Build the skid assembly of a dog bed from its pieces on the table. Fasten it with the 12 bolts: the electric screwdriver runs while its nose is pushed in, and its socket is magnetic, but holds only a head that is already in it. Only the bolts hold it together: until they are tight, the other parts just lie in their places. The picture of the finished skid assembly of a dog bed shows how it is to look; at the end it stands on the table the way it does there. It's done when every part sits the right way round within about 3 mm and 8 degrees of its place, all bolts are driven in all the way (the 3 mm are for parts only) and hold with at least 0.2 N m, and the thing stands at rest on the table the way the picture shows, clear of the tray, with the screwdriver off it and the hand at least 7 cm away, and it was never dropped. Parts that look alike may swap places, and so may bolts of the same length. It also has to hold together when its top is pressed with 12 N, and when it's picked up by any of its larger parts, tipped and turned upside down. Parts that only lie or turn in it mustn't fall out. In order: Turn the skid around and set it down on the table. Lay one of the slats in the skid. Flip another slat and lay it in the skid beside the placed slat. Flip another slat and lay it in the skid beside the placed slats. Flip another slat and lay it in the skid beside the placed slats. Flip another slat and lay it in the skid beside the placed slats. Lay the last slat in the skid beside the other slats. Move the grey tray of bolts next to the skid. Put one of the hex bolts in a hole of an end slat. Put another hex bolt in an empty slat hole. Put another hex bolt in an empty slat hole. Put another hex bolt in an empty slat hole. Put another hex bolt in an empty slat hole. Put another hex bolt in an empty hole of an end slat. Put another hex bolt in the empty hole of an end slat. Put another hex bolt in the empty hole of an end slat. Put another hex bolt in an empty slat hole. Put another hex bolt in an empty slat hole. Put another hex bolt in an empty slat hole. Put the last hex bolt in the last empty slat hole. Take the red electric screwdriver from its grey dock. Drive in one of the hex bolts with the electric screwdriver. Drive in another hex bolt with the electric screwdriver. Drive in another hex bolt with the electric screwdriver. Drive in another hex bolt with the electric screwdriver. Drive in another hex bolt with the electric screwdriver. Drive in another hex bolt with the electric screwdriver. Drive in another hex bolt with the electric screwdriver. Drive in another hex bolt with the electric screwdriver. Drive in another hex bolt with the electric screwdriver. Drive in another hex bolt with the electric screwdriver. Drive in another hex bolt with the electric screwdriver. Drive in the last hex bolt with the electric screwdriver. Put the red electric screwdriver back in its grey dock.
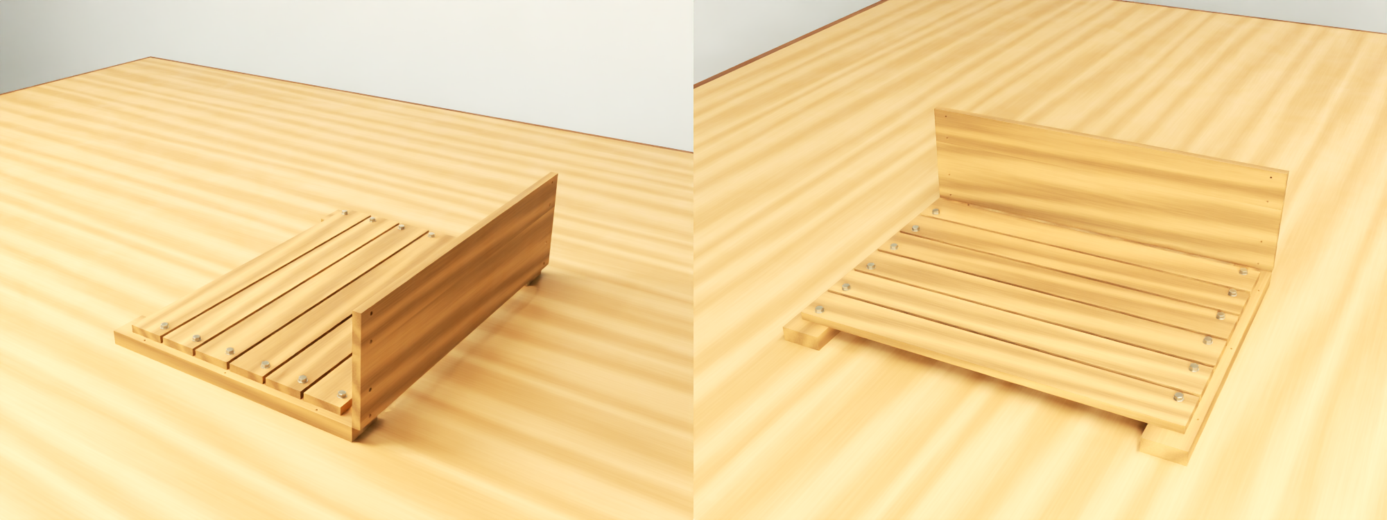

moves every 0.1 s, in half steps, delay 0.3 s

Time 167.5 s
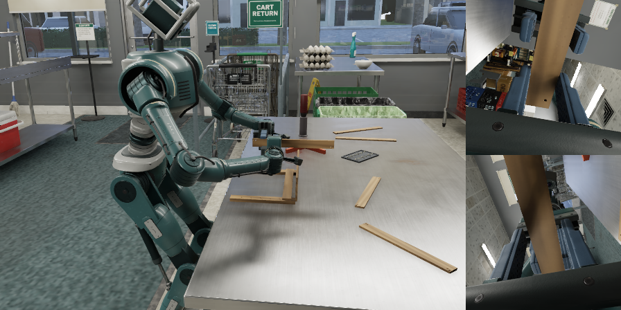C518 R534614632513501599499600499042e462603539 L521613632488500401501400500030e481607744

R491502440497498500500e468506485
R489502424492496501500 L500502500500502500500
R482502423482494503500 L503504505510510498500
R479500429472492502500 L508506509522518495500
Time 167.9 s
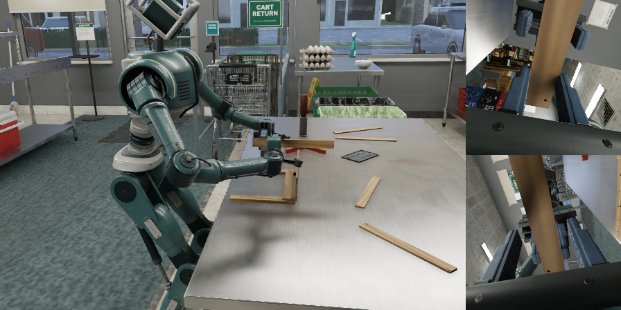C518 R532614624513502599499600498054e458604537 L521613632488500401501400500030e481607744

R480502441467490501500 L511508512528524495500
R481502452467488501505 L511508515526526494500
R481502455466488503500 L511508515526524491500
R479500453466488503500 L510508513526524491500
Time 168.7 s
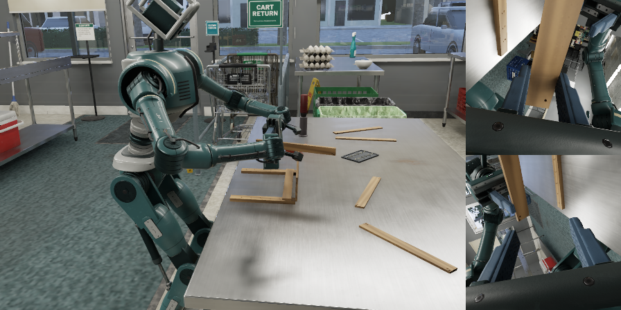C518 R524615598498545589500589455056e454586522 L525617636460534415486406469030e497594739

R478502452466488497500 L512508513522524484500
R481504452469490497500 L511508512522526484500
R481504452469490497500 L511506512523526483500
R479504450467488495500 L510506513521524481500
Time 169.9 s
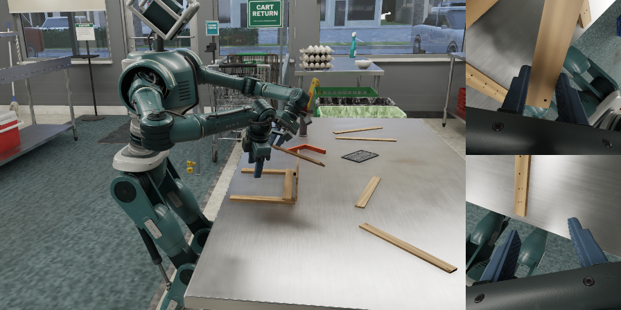C518 R510616566491594532525533409056e447569515 L531622645453583470430444455030e514576722

R479502450469490490500 L511508512511524475500
R481502455471490491500 L508508512509526474500
R488500474482492493500 L510508513509526474500
R495500490 L510506513507524474500
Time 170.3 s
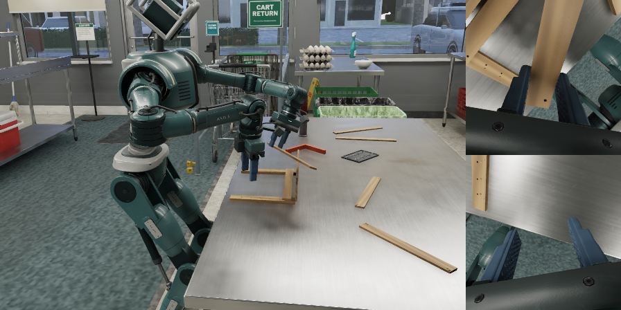C518 R505617555497600508535508407056e442565513 L534624648465593487414463465030e515572720

L510506513505524475500e501482511
L512508513505524473500
L511510512505524473500
L510510513502524473500
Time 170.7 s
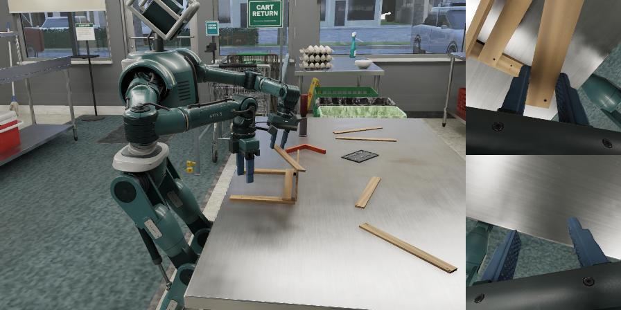C518 R504617551500600500538500408056e439564512 L536626651483599497403483482030e516569721

L510514513499524473500
L510520513499524473500
L511534512500522476500
L509548511498520477500
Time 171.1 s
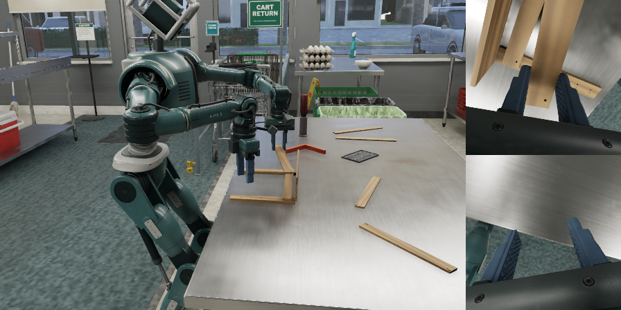C518 R504617551500600500538500408056e439564512 L538629654504600500400504500030e515568725

L505560507497514485500
L502564501498506493500
L500560500
L500550503
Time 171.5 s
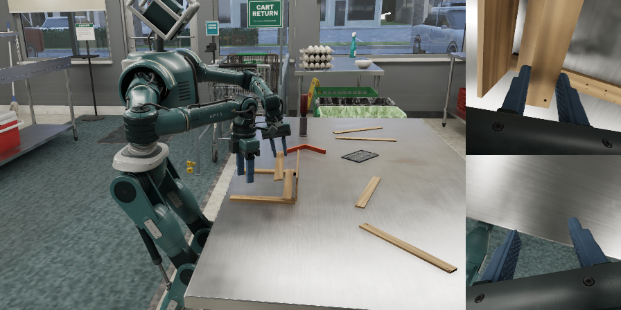C518 R504617551500600500538500408056e439564512 L540639657520598498403520514030e513572729

L500530503
hold
hold
hold
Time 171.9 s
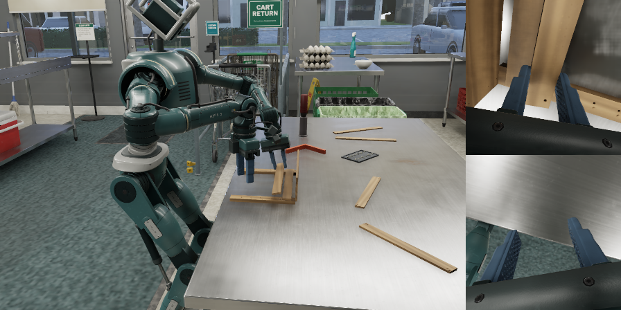C518 R504617551500600500538500408056e439564512 L540650657521598497403521515030e511577729

hold
L500500500
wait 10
L500502500
L502510501498500496500
L500516503498502493500
L499512502
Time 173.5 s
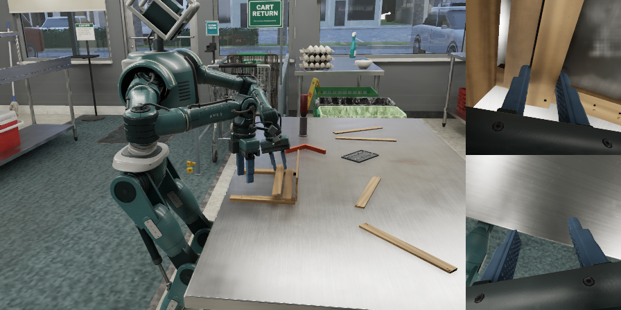C518 R504617551500600500538500408056e439564512 L540650657521598497403521515030e511578728

hold
L500500500
hold
hold
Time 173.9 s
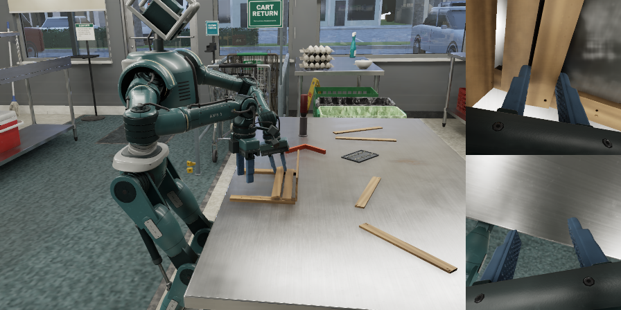C518 R504617551500600500538500408056e439564512 L540652657524597496404524515030e511579729

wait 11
L501502498
L501504498e503496497
L501506498
L501504498498500499515
L500504500500500500508
hold
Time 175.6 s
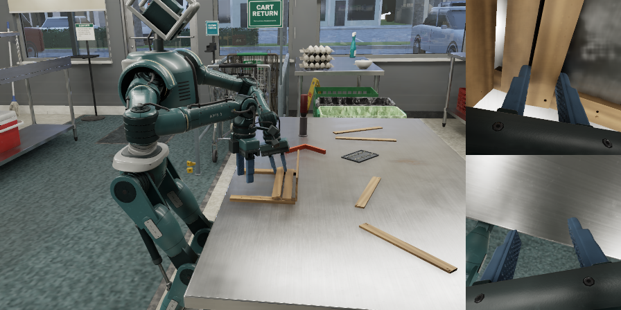C518 R504617551500600500538500408056e439564512 L540653657524597496404524515030e511578729

hold
L498498499500500500497
L495490488
L491482468500500500492
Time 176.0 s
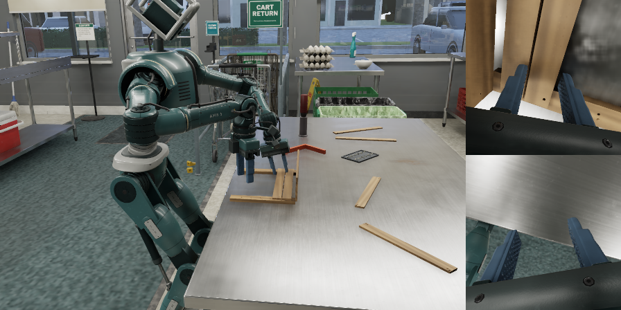C518 R504617551500600500538500408056e439564512 L540654657524597496404524515038e511579729

L484486442500500503500
L478494421500500503492
L475498413500500503500
L477498417500500503497
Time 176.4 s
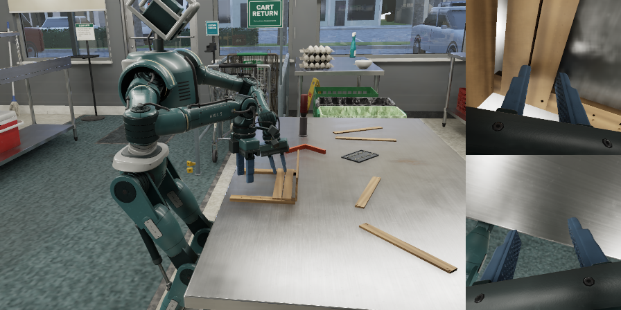C518 R504617551500600500538500408056e439564512 L539651652524597496404524515027e513579723

L483504437500500503500e505504439
L490508462
L497508482
L500508494
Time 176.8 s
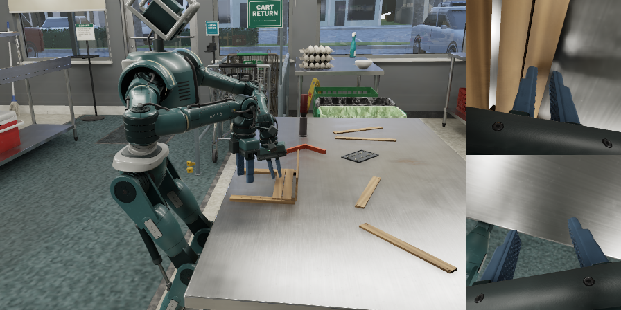C518 R504617551500600500538500408056e439564512 L534651634521598496404521516016e515581707

L503504500
L504502501
L504502501
L506502500
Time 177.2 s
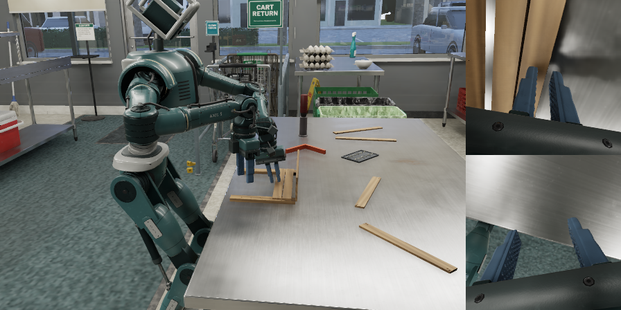C518 R504617551500600500538500408056e439564512 L533653630521598496403521515016e515582705

L504500498
L503500497
L503500500
L502500504
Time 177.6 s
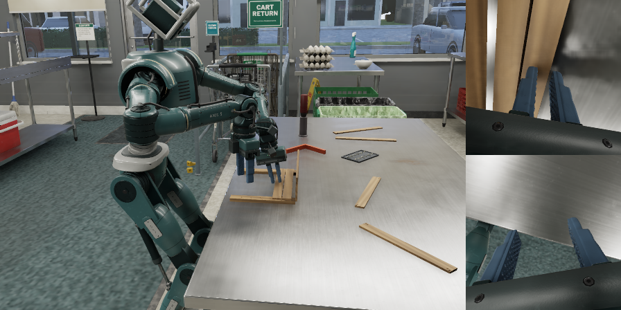C518 R504617551500600500538500408056e439564512 L534653630521598496403521515016e515582704

L502500501
L501500496
L503500497
L505498504
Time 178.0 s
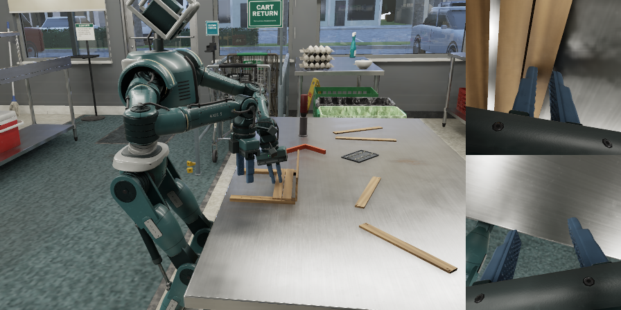C518 R504617551500600500538500408056e439564512 L534653631521598496403521515016e515582705

L506498502
L504500498
L500502497
L497504500
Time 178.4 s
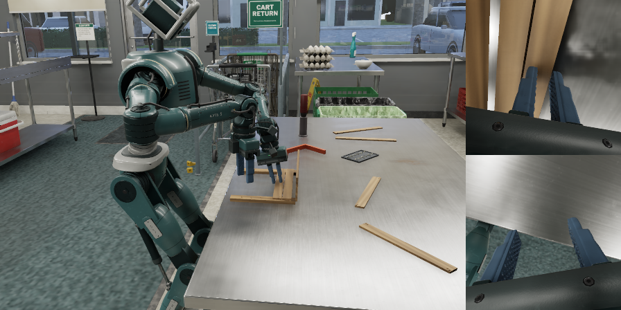C518 R504617551500600500538500408056e439564512 L535653631521598496403521515016e515582704

L496502502
hold
hold
hold
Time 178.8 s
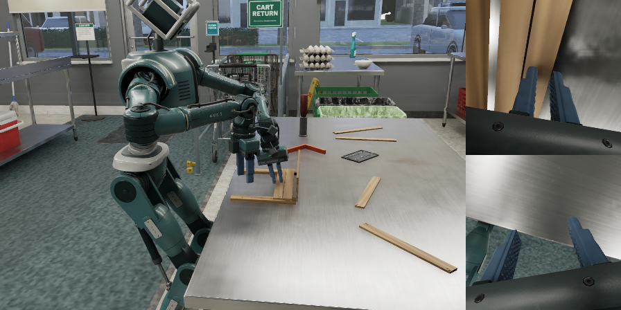C518 R504617551500600500538500408056e439564512 L535653630521598496404521515016e515582704

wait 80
L500498500
L497482500499496502500
L495464503500490503505
L493454518502480504500
L496454536500470506505
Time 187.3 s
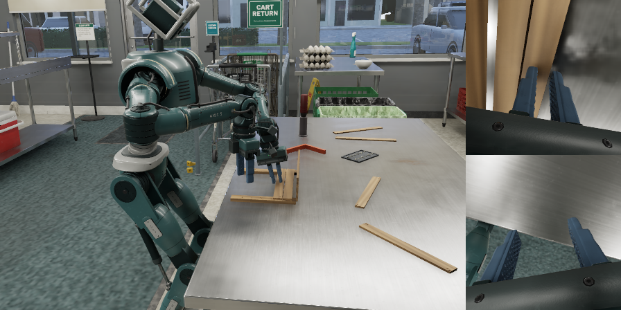C518 R504617551500600500538500408056e439564512 L534652630521598496403521515016e515581705

L495462564499466507500
L492470586500468506505
L490474597500470506500e487482586
L490476600499470507505
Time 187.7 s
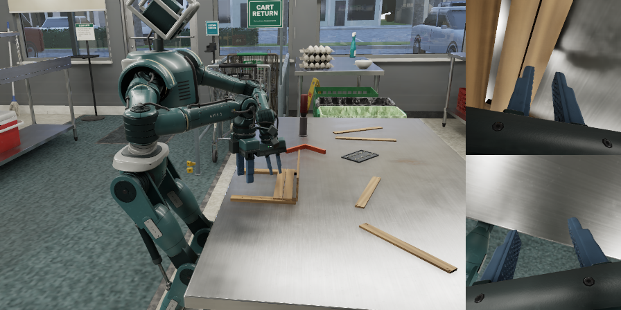C518 R504617551500600500538500408056e439564512 L533643636518598500402518498022e515578712

L492476598499470507500
L492476596499470507505
L492476596499468507500
L490478597498468506505
